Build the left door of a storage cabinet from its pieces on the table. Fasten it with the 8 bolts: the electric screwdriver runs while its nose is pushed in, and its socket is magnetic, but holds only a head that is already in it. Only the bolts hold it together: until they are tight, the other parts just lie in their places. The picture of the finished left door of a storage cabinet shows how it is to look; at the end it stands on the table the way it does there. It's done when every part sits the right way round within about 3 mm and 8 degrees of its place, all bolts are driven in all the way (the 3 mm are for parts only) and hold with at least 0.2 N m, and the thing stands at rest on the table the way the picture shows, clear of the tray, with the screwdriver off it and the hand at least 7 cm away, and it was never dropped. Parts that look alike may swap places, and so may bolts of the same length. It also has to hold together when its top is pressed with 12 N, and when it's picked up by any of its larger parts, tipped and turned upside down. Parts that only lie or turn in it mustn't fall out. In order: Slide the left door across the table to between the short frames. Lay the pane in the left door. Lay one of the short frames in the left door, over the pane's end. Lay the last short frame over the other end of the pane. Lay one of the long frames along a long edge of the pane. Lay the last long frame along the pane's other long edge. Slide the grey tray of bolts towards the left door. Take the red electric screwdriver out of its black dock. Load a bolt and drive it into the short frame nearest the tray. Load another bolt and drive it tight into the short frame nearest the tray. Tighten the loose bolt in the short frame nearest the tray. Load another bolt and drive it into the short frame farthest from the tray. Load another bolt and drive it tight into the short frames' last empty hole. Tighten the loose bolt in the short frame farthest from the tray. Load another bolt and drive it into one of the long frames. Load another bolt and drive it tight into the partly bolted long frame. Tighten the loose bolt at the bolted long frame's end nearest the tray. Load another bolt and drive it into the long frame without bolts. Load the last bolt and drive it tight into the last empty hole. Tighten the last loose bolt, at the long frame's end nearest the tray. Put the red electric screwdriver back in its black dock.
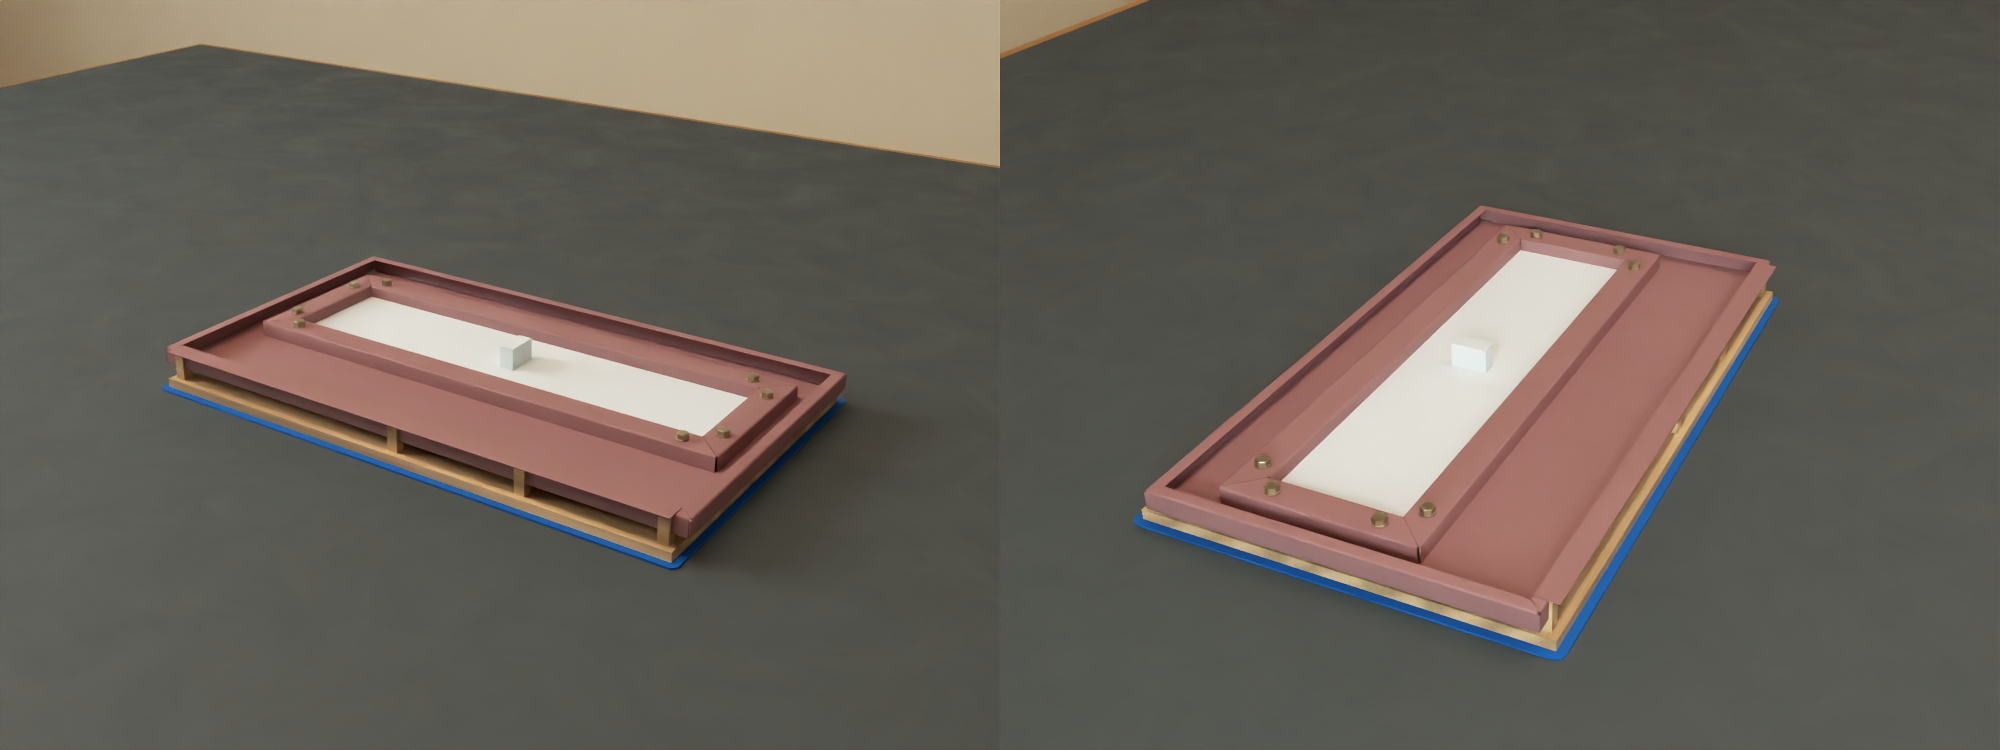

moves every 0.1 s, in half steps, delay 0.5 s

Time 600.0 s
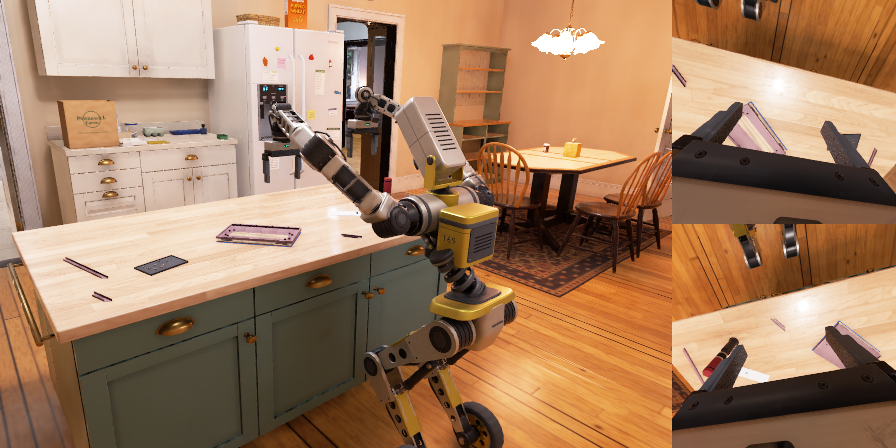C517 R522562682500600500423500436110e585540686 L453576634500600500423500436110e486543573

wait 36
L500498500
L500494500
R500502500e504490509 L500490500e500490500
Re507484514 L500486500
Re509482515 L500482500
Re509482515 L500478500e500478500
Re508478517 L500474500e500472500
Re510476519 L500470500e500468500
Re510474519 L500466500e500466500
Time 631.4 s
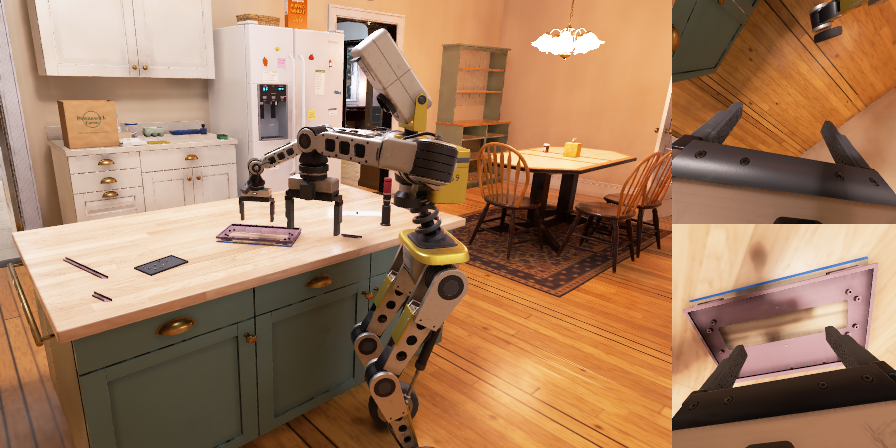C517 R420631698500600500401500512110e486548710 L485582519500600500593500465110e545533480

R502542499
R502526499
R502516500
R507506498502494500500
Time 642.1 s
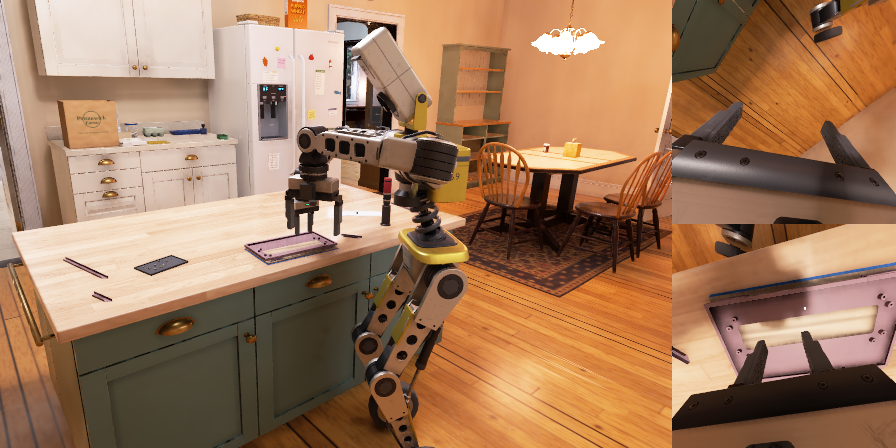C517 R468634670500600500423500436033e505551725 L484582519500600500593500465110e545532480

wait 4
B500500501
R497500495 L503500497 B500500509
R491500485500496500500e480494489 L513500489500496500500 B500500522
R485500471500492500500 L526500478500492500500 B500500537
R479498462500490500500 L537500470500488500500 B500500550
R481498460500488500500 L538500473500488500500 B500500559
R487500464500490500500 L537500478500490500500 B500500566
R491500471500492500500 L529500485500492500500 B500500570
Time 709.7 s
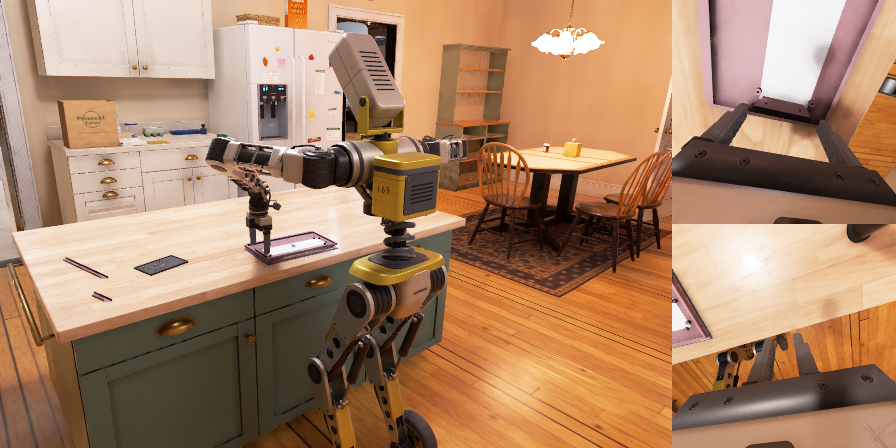C517 R540618703500600500582500557027e610555690 L430640644500600500558500419097e416547584

L473462412
L474462417498502500500e513512394
L476468424
L479474437
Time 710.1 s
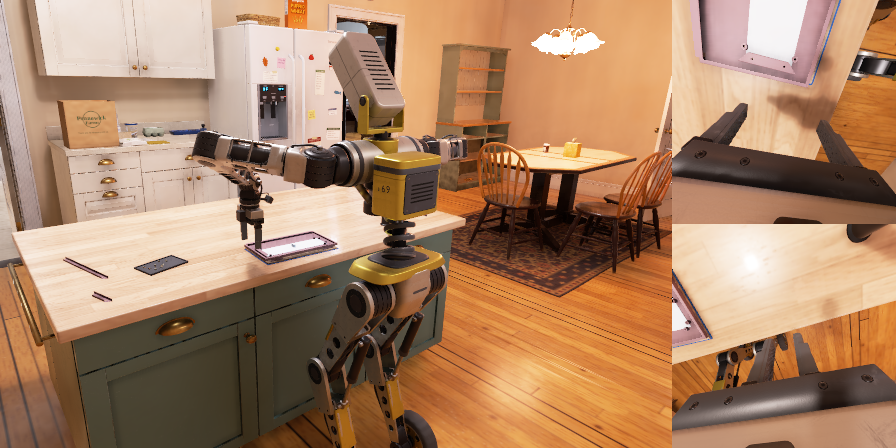C517 R540618703500600500582500557027e610553690 L425630628500600500558501418097e412542565

L486482459
L493492480
L498498493
hold
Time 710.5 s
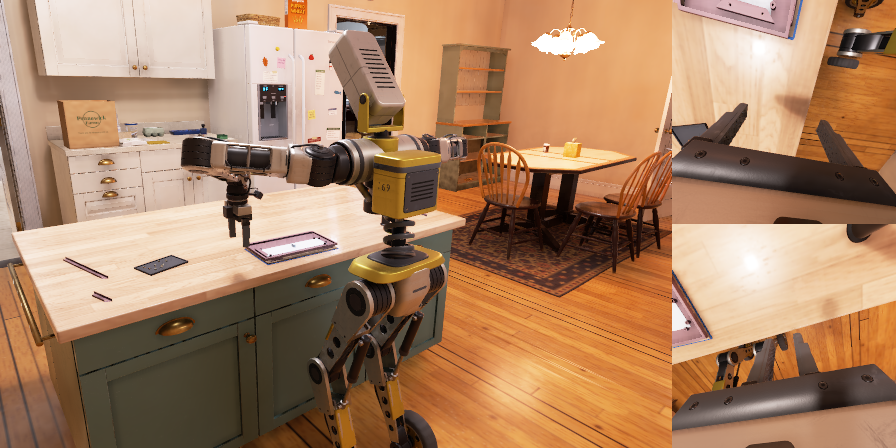C517 R540618703500600500582500557027e610554690 L419622609500600501557501418097e412543541

L500500500500500500500
hold
hold
hold
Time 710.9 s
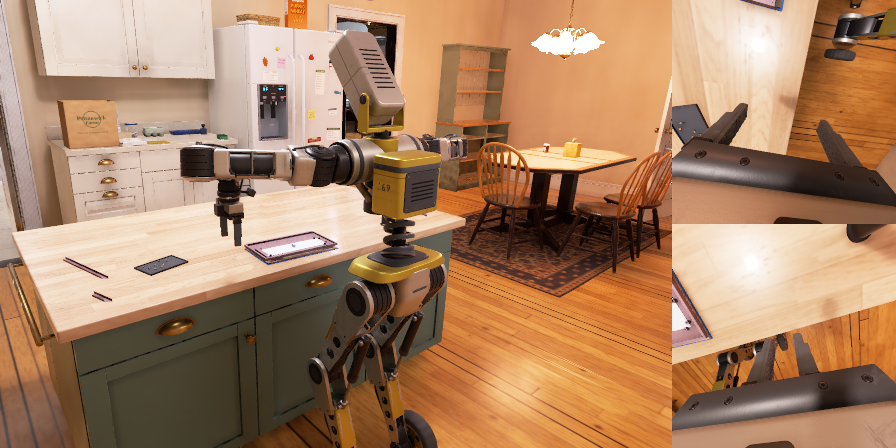C517 R540618703500600500582500557027e610554690 L416618599500600500557500418097e416544529

R498500500 L500500498 B500500504
R492500500500498500500 L498500491500498500500 B500500511
R481500501500494500500 L497500481500496500500 B500500519
R475500500500494500500 L498500475500494500500 B500500527
R473500499500494500500 L499500473500494500500 B500500534
R474500497500494500500 L499500473500494500500 B500500540
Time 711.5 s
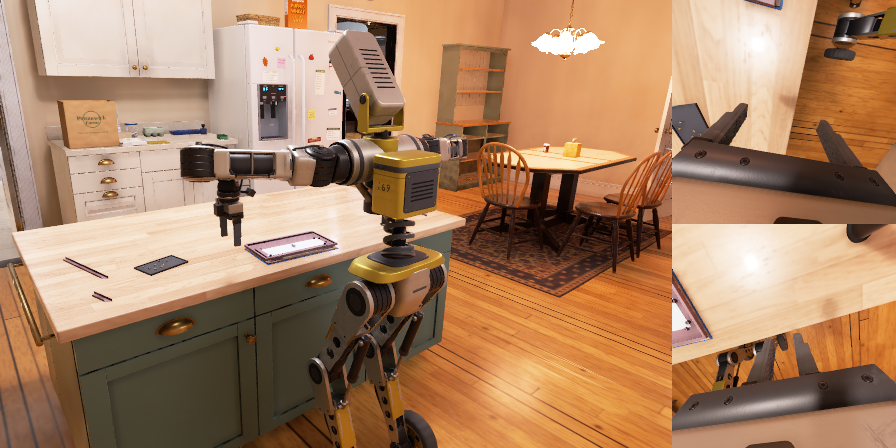C517 R540618703500600500582500557027e610554690 L416618598500600500557500418097e416544529

R474500497500494500500 L500500475500494500500 B500500546
R476500496502494500500 L500500477500494500500 B500500552
R477498494502494500500 L502500478500494500500 B500500558
R479498495500494500500 L504500476500494500500 B500500563
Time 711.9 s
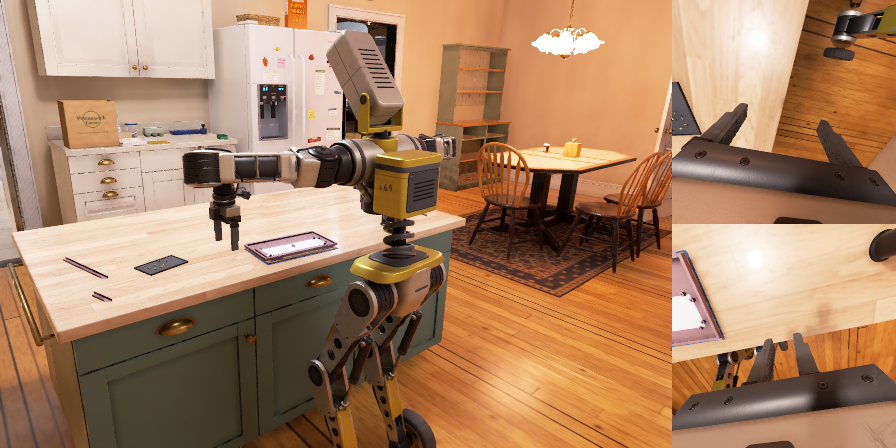C517 R527618703500600500575500566027e601555696 L415618586500600500565500424097e421546518

R481500495 L505500479500494500500 B500500568
R483500494500496500500 L504500483500496500500 B500500571
R486500492500496500500 L504500485500496500500 B500500575
R487500493500496500500 L505500487 B500500578
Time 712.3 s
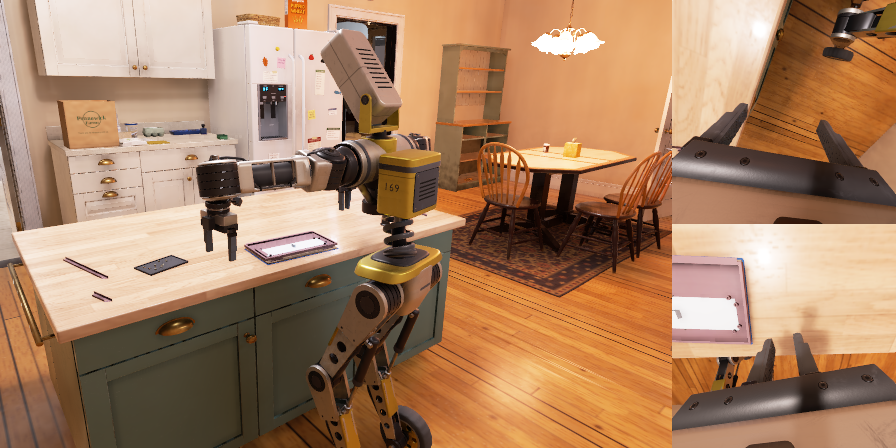C517 R504618699500600500561500579027e579556705 L416618563500600500579500438097e435547498

R489500493 L505500489500498500500 B500500580
R491500496500498500500 L504500491 B500500581
R495500497 L503500495498498500500 B500500581
R497500495 L503500497 B500500582
